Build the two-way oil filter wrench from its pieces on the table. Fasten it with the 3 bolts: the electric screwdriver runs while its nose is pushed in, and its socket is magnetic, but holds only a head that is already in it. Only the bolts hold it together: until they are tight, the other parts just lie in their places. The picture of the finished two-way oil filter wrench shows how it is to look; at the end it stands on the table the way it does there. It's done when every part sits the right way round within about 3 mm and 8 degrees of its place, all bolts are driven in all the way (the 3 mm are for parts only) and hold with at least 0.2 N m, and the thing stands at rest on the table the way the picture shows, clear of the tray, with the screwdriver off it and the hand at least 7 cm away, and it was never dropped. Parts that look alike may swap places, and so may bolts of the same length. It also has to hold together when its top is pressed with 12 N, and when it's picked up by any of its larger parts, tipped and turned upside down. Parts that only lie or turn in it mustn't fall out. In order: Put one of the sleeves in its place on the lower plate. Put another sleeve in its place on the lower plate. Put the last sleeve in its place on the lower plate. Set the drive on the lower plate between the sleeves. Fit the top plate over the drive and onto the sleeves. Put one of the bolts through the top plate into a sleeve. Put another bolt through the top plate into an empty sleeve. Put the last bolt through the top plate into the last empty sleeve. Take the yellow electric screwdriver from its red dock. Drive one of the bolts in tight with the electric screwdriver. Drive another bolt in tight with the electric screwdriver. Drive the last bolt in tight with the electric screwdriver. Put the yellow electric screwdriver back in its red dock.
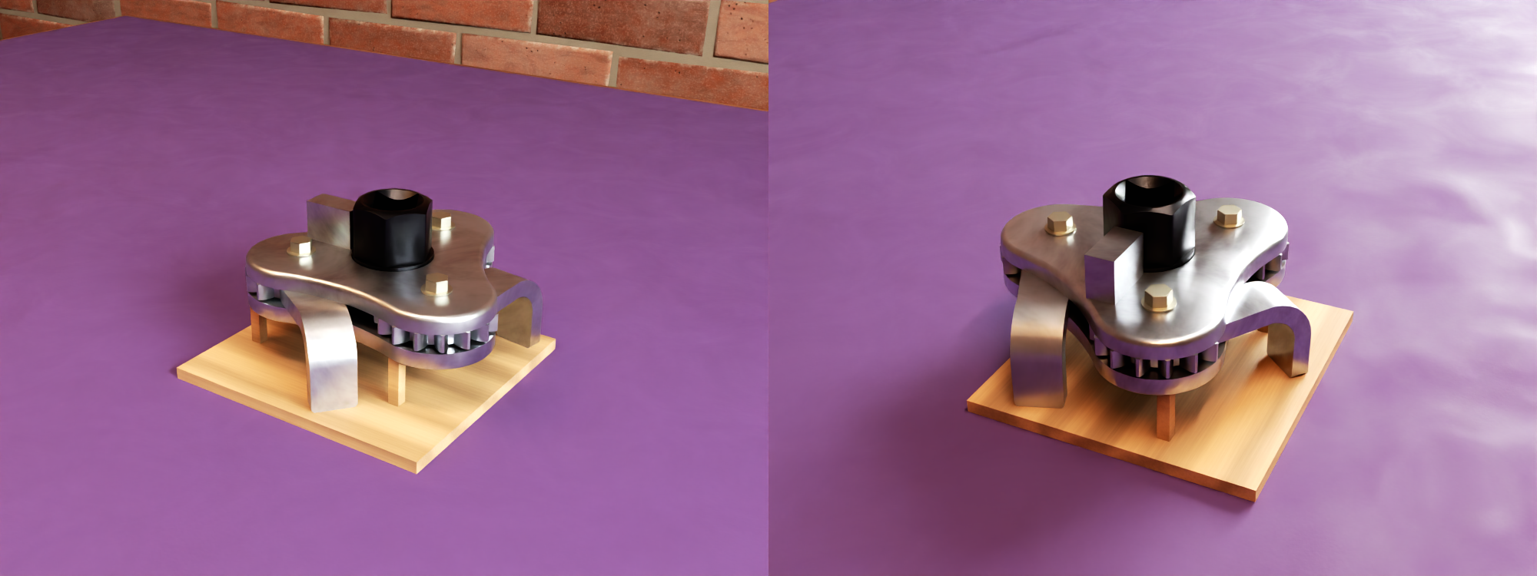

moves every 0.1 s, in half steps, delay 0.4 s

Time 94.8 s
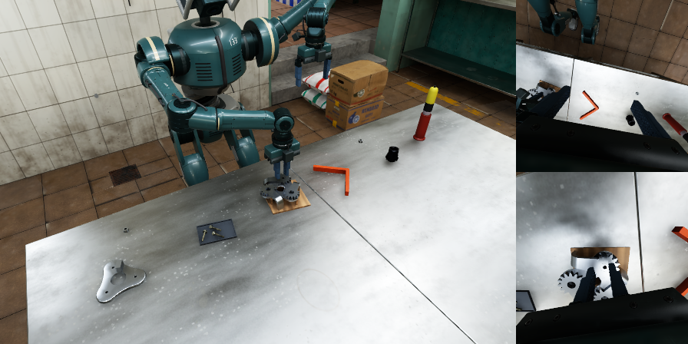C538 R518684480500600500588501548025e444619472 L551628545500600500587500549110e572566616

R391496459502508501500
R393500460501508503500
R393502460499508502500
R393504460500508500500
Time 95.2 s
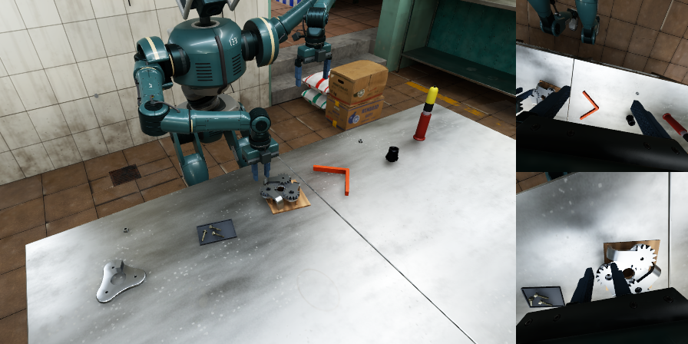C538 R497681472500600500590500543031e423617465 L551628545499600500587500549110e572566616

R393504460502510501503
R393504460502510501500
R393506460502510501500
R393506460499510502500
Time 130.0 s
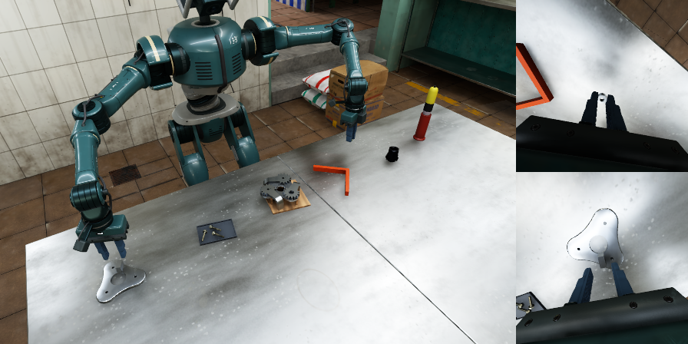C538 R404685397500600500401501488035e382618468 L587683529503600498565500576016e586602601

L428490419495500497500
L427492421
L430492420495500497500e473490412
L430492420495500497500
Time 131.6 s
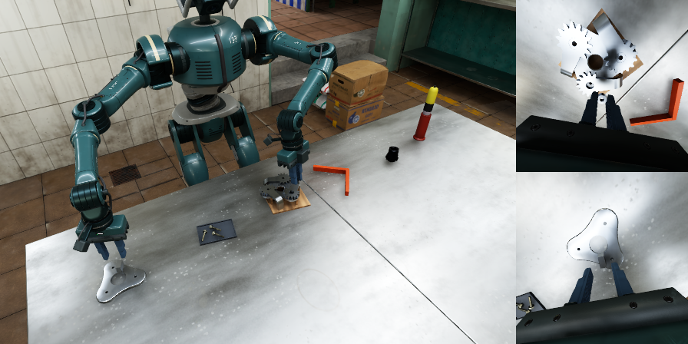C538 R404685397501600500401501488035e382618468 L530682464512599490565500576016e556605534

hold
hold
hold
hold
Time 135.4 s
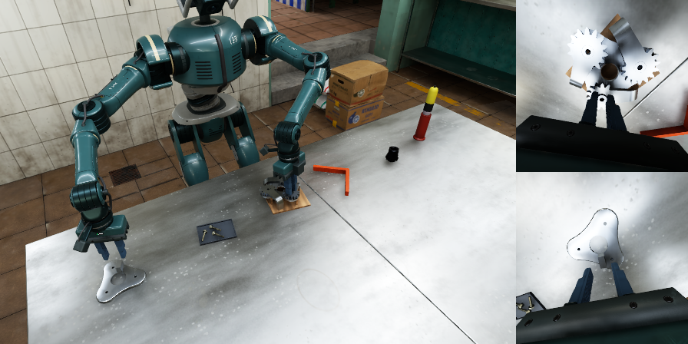C538 R404685397501600500401501488035e382618468 L528688462504600496565501576016e552611531

hold
hold
hold
L501502503500500500515
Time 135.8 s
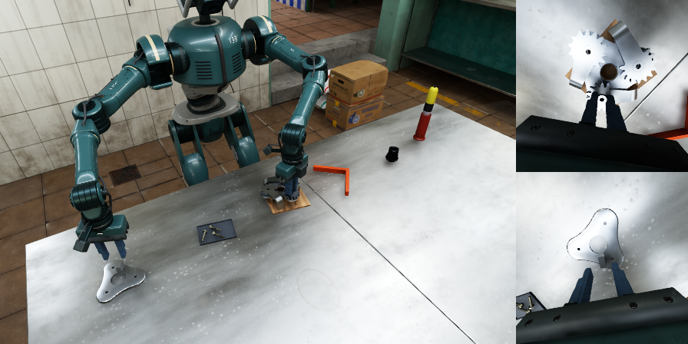C538 R404685397501600500401501488035e382618468 L528688462500600500566500576016e551613531

L501502503500500500509
hold
hold
hold
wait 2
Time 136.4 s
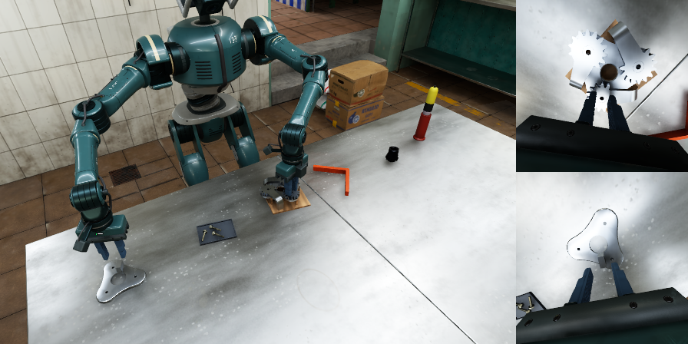C538 R404685397501600500401501488035e382618468 L528688463500600499566501575024e551613531

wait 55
L502494501501500498505
L505480503501498498500
L518464509500494500500
L546456524499490502500
L572458539500484500504e559464545
L589468550500482500500
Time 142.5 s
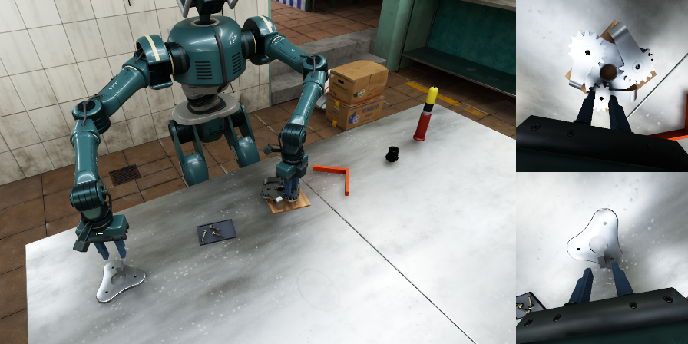C538 R404685397501600500401501488035e382618468 L528687463500600500565500576029e551612531

L593476554502480501505
L595486556502478501500
L593488554500476500504
L596492554500474500500
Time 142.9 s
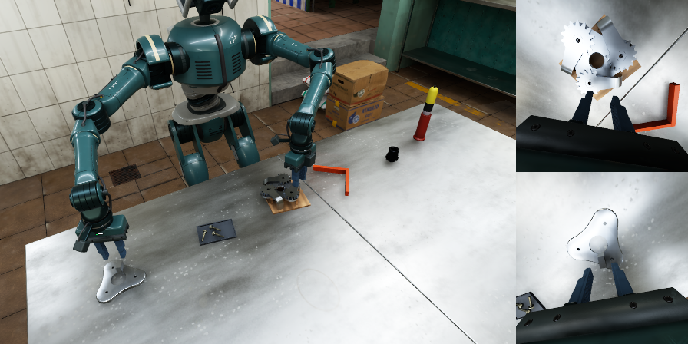C538 R404685397501600500401501488035e383617468 L539679469500600500559500581033e562605540

L596494554500474500506
L597498552502474501500
L596500554501474498505
L596500554501474498500e524494551
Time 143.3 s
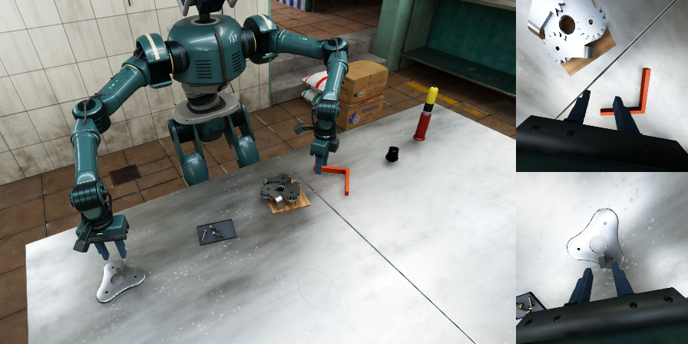C538 R404685397501600500401501488035e383617468 L558676480500600500545500589042e574603553

Re497508501 L597500552500474500507
L598502550500474500500e515500543
Re497506501 L595506551500474500500
L595502551500476500500
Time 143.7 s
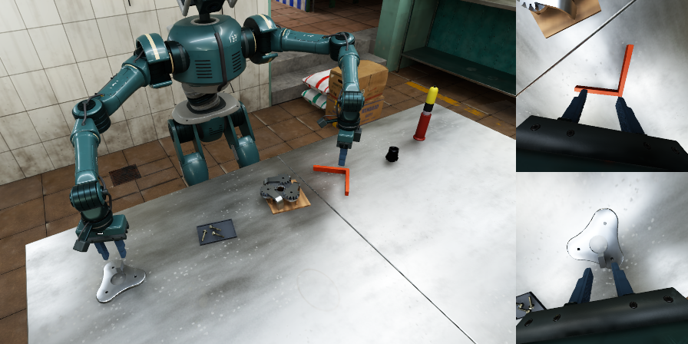C538 R404685397501600500401501488035e383617468 L578675491500600500527500596053e580603566

L595508556500478500500
L598512555501478498500
L594508550501480498500
L589510550500482500500
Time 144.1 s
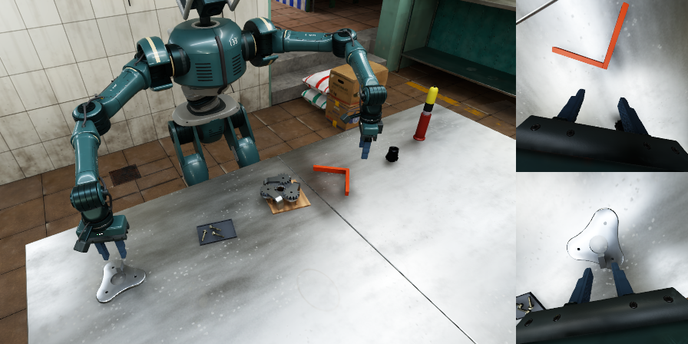C538 R404684397501600500401501488035e382617468 L599675502500600500509501600060e583602574

L576512544500484500500
L558510532501490498500
L536506518501494498500
L516502508
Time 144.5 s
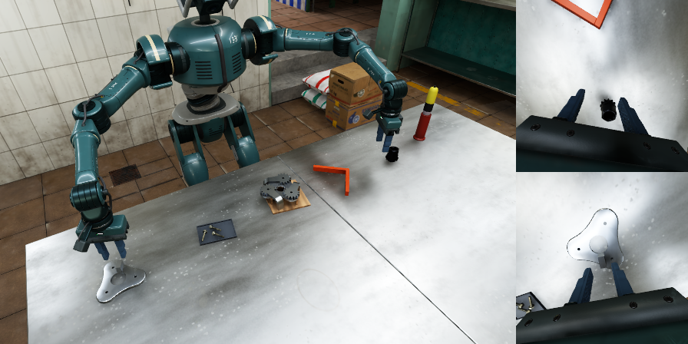C538 R404685397501600500401501488035e382618468 L618678513500600500493500600060e584606578

hold
L500500500
hold
hold
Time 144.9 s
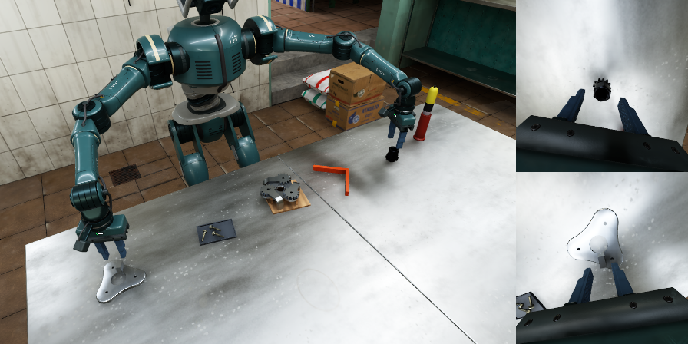C538 R404685397501600500401501488035e382618468 L629679519500600500486500599060e584608576

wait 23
L502504501
L502516501
L502530501500500500496
L502538501
L502538501500498500494
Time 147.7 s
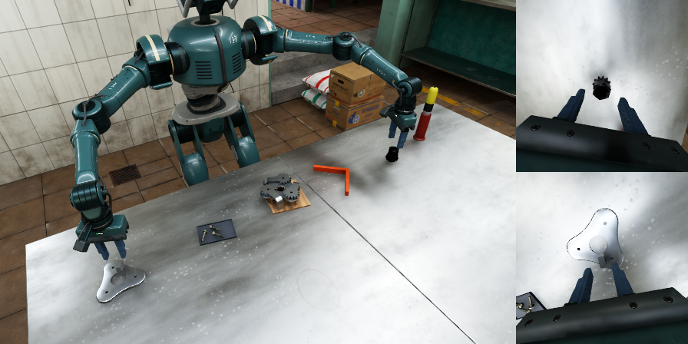C538 R404685397501600500401501488035e382618468 L629679519500600500486500599060e584608576

L500534500
L500530500498500499496
L500526500
L500518500
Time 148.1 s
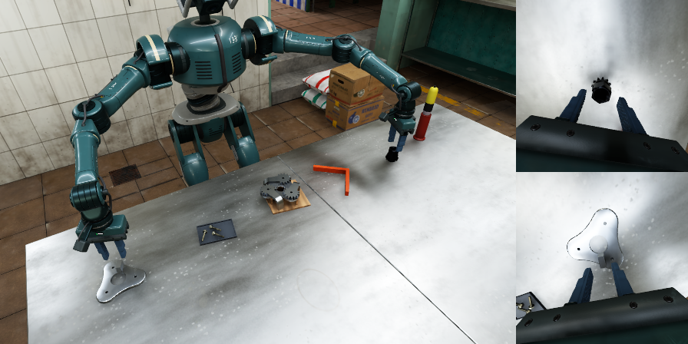C538 R404685397501600500401501488035e382618468 L630686519500600500486500599052e583611575

hold
hold
L500500500500500500460
L500500500500500500460
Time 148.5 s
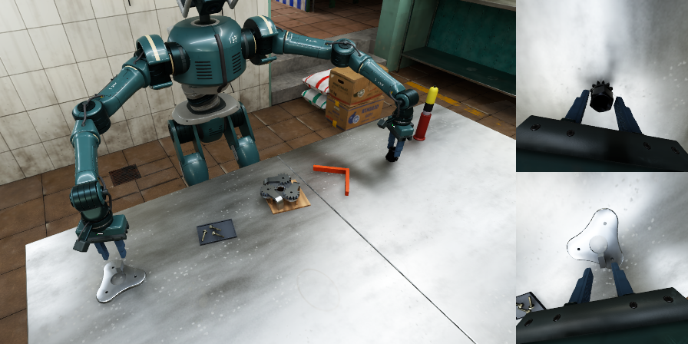C538 R404685397501600500401501488035e382618468 L630692519500600500486500599046e583614574

L500500500500500500463
hold
hold
hold
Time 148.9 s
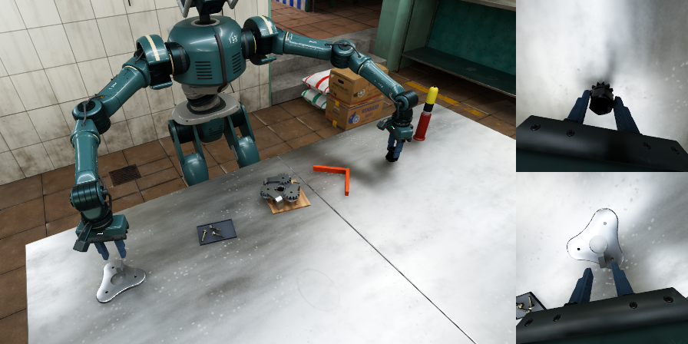C538 R404685397501600500401501488035e382618468 L630692519500600499486501599035e583614574

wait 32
L500500500
L500488500
L498472499
L479454489499496502500
L450444478499492502500
L426446467497490501500
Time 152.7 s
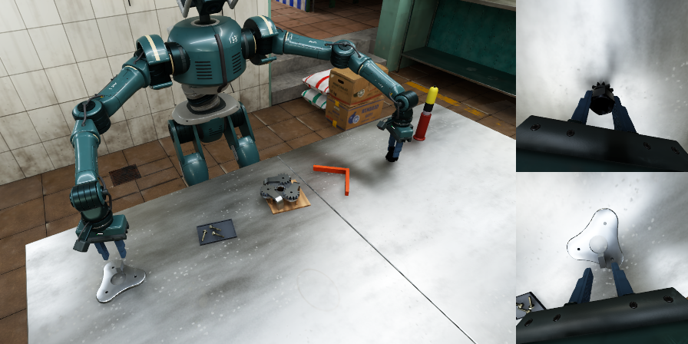C538 R404685397500600500401501488035e382618468 L630692520500600500486500599035e583614574

L412456463497488501500
L404468461496486502500
L402474457496486502500
L403478455493486503500e498480492
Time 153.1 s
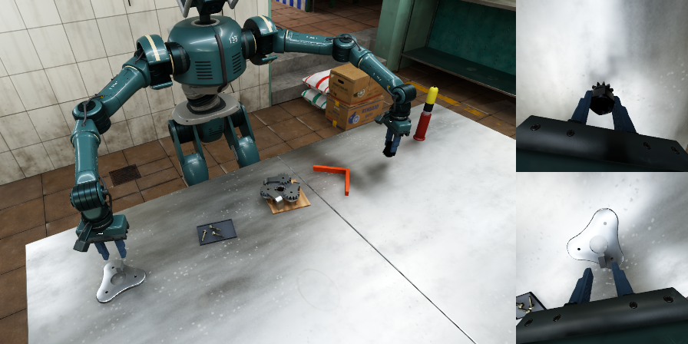C538 R404685397501600500401501488035e382618468 L621682515500600499481501598035e585608579

L403480455495486504500
L400482456496484502500
L400484456496484502500
L403488455493484503500
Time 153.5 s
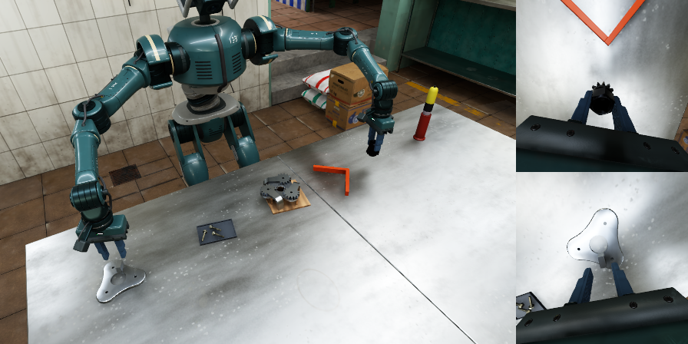C538 R404685397501600500401501488035e382618468 L601676507500600496472504596035e585603580

L400490456495484504500
L400492456496482502500
L400492456496482502500e482490450
L402494457495484504500
